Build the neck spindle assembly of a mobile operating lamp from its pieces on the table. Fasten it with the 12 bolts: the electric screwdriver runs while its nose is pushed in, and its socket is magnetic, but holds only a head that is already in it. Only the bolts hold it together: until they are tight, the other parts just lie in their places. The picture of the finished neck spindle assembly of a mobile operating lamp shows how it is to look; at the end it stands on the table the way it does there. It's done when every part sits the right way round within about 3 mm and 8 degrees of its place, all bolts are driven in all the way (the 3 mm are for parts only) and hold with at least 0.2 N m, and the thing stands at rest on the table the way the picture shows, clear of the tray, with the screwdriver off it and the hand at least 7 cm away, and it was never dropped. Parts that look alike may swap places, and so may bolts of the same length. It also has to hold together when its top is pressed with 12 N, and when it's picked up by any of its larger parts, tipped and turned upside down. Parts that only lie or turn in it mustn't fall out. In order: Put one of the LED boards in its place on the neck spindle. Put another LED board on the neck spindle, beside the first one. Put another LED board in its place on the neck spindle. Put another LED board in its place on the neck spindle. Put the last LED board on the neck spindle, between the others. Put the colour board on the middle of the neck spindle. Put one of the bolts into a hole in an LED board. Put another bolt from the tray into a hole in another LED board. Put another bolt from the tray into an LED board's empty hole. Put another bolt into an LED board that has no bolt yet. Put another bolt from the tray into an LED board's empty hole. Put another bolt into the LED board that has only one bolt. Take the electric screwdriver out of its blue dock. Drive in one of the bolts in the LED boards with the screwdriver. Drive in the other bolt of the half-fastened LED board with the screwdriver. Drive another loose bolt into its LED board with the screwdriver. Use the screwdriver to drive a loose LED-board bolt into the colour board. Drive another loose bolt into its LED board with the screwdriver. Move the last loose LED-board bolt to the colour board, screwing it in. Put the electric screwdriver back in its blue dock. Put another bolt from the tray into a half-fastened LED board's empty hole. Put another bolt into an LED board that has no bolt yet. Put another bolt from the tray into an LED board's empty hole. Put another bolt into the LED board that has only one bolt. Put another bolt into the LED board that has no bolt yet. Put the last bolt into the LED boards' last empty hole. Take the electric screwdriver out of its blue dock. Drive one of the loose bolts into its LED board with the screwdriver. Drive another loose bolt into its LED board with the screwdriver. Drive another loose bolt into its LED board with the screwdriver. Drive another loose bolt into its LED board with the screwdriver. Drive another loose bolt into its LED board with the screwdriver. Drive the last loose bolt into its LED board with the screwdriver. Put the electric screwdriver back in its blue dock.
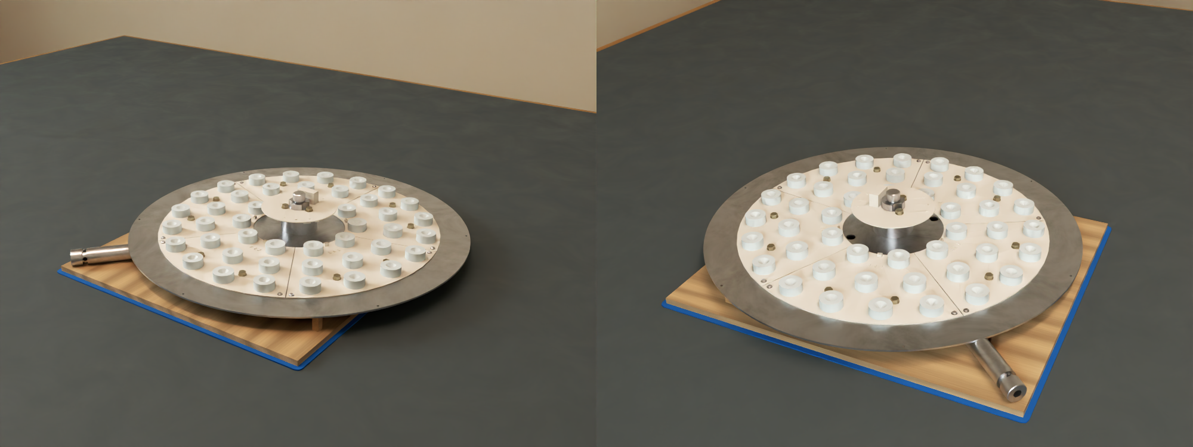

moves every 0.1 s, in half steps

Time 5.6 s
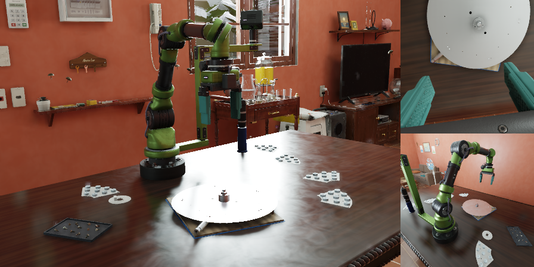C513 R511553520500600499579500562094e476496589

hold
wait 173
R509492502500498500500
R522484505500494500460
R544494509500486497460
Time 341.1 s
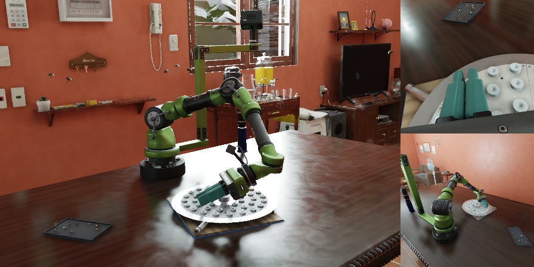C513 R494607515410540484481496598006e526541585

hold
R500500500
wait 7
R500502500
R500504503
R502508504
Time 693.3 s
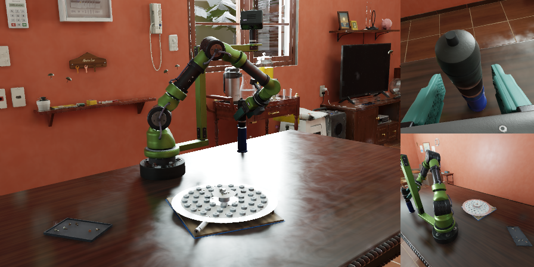C513 R541581691452562562579500562064e510506624

R520478478
R524472473
R526468470
R526468467
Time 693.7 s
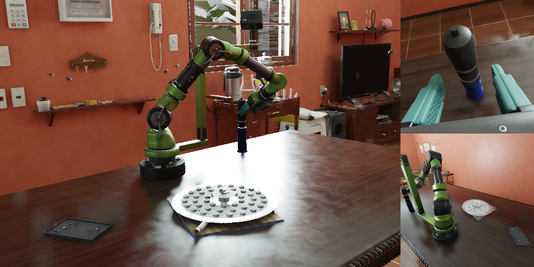C513 R547574684452562562579500562064e510506621

R523470470
R519476476
R512484481
R506490489
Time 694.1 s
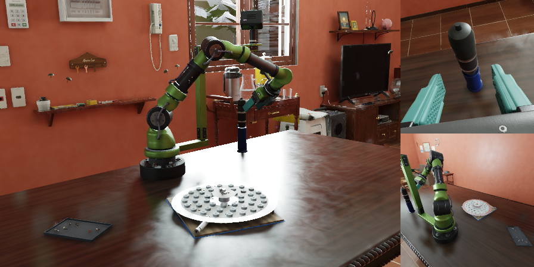C513 R551570679452562562579500562064e510506619

R502496497
hold
hold
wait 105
R500496497
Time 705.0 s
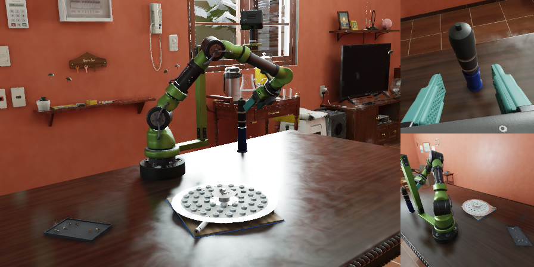C513 R551569679451562562579500562064e510506619

R496486489498500499500
R490478474497500498460
R482484448494500495500
R478492424492500494500
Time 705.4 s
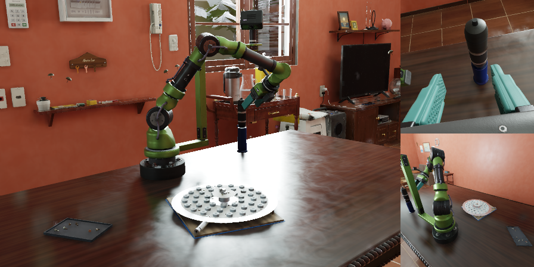C513 R548566671454565560579500561054e506503617

R472496409489500494500
R467500400488500493500
R464506398488500493500
R460510399489500494500
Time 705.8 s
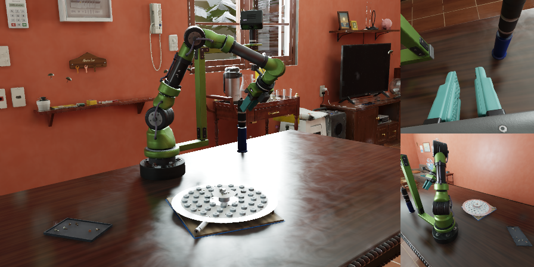C513 R541566649458572555579500561024e494496612

R457512403489500494500
R457514403488500493500
R454518403488500493500
R450522405489500494500
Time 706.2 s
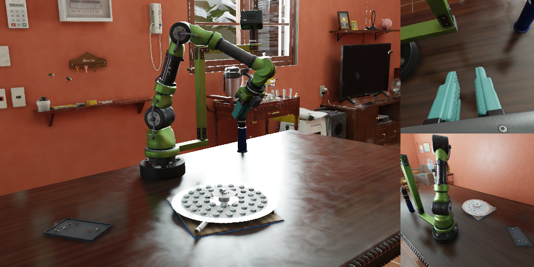C513 R531570628462579549580501560024e484492611

R447524405489500494500
R446524404488500493500
R447522405488500493500
R452520406489500494500
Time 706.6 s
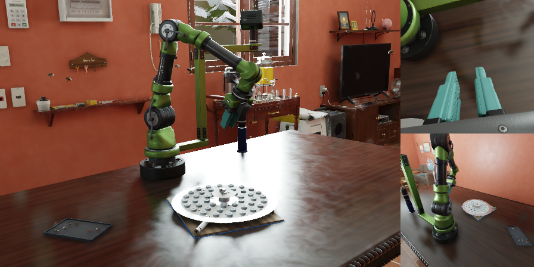C513 R519575608467584543580501559024e476490611

R453518407489500494500
R452516409489500494500
R447518412489500494500
R442520416489500494500
